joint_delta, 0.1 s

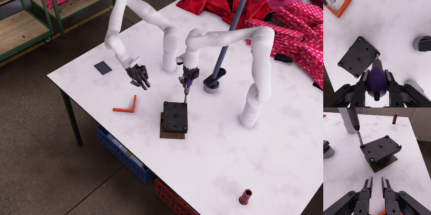R joints -51 47 -61 109 -10 51 103, 419 -192 200, -13 73 -67, 98 17 0, 21. L joints 20 18 -44 94 13 73 30, 297 18 289, 0 0 -100, -99 10 0, 34. Camera 1298 722 1573, -47 -42 -78, -69 72 3

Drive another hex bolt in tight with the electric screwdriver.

L489507482505509495575486
